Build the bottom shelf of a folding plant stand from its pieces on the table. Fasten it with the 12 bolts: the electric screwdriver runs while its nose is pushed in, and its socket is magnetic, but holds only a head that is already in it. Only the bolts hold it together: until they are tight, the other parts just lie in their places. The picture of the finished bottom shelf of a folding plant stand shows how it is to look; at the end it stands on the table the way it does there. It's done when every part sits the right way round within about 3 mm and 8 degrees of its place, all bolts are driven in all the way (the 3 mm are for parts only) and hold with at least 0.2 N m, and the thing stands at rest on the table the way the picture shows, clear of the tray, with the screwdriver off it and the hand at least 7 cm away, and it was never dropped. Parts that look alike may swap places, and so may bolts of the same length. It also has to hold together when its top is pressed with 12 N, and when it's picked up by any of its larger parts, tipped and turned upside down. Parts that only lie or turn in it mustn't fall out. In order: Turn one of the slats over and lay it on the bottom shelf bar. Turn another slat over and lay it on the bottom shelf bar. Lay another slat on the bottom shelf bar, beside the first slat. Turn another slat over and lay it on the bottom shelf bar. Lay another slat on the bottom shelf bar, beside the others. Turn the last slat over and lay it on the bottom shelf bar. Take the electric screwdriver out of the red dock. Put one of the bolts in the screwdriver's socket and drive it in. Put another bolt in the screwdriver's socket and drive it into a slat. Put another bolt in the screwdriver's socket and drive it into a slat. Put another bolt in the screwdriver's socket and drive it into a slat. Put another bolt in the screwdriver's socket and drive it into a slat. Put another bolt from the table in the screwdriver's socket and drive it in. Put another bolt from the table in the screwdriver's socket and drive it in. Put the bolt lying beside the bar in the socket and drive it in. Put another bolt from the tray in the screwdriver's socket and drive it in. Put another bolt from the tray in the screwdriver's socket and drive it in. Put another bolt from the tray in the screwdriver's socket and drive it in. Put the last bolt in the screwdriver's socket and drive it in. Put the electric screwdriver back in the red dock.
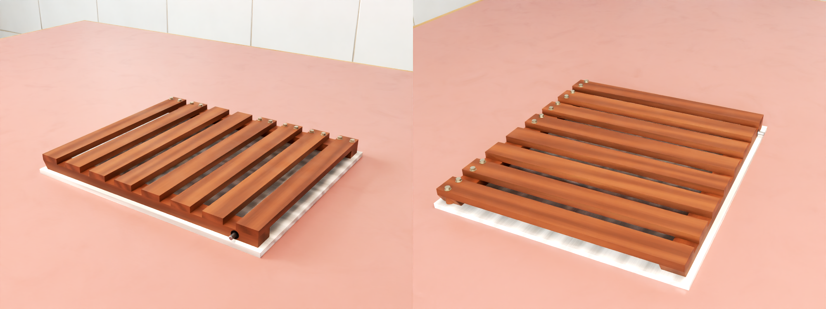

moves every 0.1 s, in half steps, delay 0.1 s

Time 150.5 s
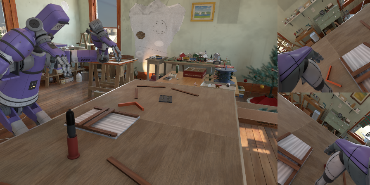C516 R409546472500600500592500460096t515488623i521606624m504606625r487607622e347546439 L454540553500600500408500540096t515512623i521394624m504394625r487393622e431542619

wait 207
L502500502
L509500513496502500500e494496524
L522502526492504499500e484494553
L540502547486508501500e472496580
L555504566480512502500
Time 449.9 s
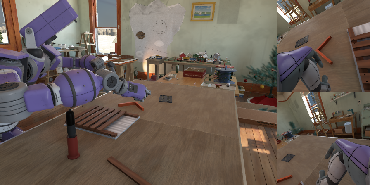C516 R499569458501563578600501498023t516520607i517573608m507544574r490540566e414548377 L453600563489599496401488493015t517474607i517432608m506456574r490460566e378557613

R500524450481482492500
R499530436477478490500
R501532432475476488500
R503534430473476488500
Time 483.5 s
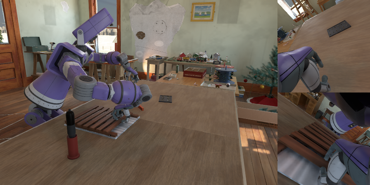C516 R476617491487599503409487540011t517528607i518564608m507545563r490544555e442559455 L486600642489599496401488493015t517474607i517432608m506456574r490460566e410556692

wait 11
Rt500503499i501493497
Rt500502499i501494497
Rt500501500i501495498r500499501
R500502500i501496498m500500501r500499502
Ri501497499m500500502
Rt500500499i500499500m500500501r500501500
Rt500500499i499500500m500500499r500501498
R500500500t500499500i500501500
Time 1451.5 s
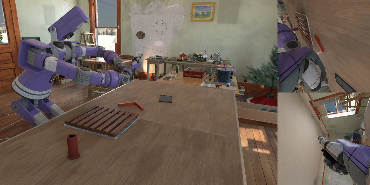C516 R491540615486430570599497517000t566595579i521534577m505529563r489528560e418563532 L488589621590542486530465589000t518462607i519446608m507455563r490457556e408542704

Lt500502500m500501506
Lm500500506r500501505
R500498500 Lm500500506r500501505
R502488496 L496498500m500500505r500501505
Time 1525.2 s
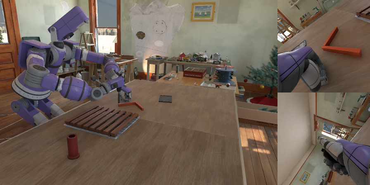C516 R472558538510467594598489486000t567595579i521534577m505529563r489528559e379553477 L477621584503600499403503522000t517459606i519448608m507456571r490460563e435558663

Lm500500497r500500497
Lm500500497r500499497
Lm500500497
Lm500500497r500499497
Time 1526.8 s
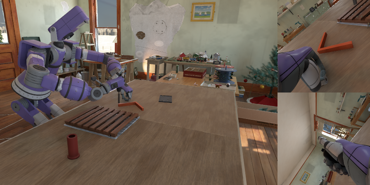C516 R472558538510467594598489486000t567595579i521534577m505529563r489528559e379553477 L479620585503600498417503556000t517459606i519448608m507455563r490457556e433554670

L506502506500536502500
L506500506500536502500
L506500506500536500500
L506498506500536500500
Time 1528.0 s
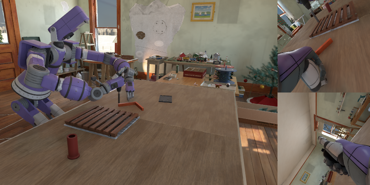C516 R472558538510467594598489486000t567595579i521534577m505529563r489528559e379553477 L482620589500600497486503599000t517459606i519448608m507455563r490457556e434554668

L500506502500510500500
hold
L502504502
hold
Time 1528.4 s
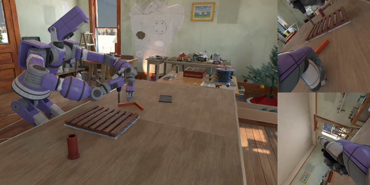C516 R472558538510467594598489486000t567595579i521534577m505529563r489528559e379553477 L482620589500600496496504600000t517459606i519449607m507455563r490457556e434556666

hold
hold
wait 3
Lt501495497i501504497m500500501r500500501
Lt500499499i500500499m500499503r500502504
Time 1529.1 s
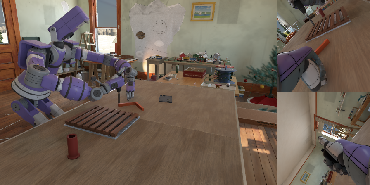C516 R472558538510467594598489486000t567595579i521534577m505529563r489528559e379553477 L482620589500600496496504600000t517459606i519449607m507455563r490457556e434556666

Lt500503500i499495500m500501508r500503507
Lt500505501i499494501m499501510r500501506
Li499495501r500501506
Lt500503500i499496501m500501504r500500504
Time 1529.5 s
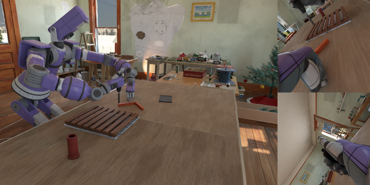C516 R472558538510467594598489486000t567595579i521534577m505529563r489528559e379553477 L482621589500600496496504600000t517462606i519445607m506456571r490459562e434556666

L500498500m500500502
L502492500i499497502
L508482501i500500501r500500501
L516474501
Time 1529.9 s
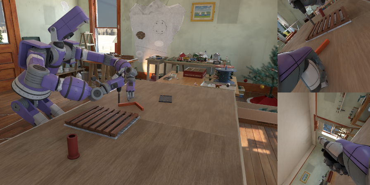C516 R472558538510467594598489486000t567595579i521534577m505529563r489528559e379553477 L483619589500600496496504600000t517464606i518441608m506456574r490460566e434556666

L520474500i500501499e507482487
L520478500
L514486499
L504496500
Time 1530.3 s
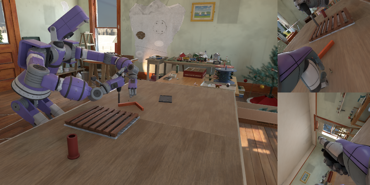C516 R472558538510467594598489486000t567595579i521534577m505529563r489528559e379552477 L487614590500600496496504600000t517464606i518442608m506456574r490460566e435553664

hold
hold
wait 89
L500496500t500501500i500498500
L500484500
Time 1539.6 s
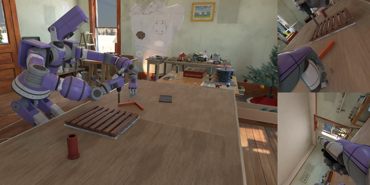C516 R472558538510467594598489486000t567595579i521534577m505529563r489528559e379552477 L487614590500600496496504600000t517464606i518442608m506456574r490460566e435553664

L500468500i500501500
L498448502500492500500t500497499i500504499m500500499r500500499
L498440502500484500500t501495498i501506498m500500497r500500497
L498458502502474500500t500499500i500499500m500500499r500500499
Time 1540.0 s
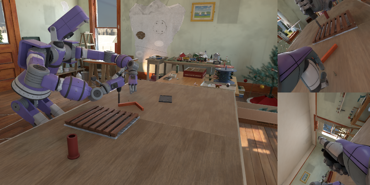C516 R472558538510467594598489486000t567595579i521534577m505529563r489528559e379552477 L487606590500600496492504600000t517464606i518443607m506456574r490460566e435549666

L496482502502466500500t500501501i500498501m500500501r500500501e494468526
L496496500500464500500
L496502500498464500500
L496502502498464500500
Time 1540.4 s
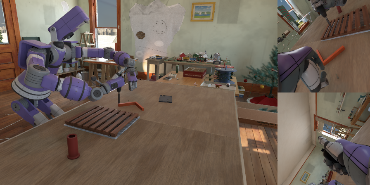C516 R472558538510467594598489486000t567595579i521534577m505529563r489528559e379553477 L486602590501600497468503595000t517464606i519442608m506457574r490460566e434543671

L494504502500464500500
L496502500500462500500e498472504
L496502500500462500500
L496502500500464500500
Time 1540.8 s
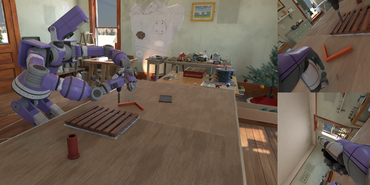C516 R472558538510467594598489486000t567595579i521534577m505529563r489528559e379552477 L485603590502600497443503582000t517464606i519442608m506456574r490460566e433538673

L496504500500464502500
L496502500500462500500
L496502502500464500500e502496494
L496504500500464500500
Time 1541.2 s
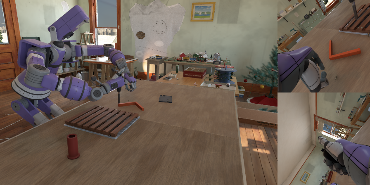C516 R472558538510467594598489486000t567595579i521534577m505529563r489528559e379552477 L484603590502600498426503567000t517464606i519442608m506456574r490460566e433536673

L496504500500462500500
L496504500500462500500
L496502502500462500500
L496502502500464500500e507500483
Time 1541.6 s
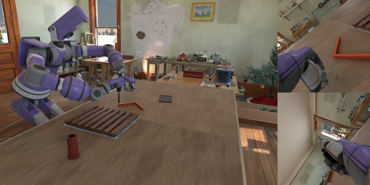C516 R472558538510467594598489486000t567595579i521534577m505529563r489528559e379552477 L484604590503600498409503541000t517464606i519442608m506456574r490460566e434537671

L496504502500464500500
L496504502500464500500
L496502500500464500500
L496502500500464500500
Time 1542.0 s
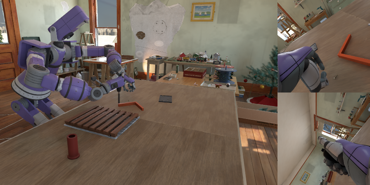C516 R472558538510467594598489486000t567595579i521534577m505529563r489528559e379553477 L483605591503600499401503515000t517464606i519442608m506456574r490460566e436538667

L496504502502464500500e508500469
L496506502502464500500
L496512502500466500500
L496530502500472500500
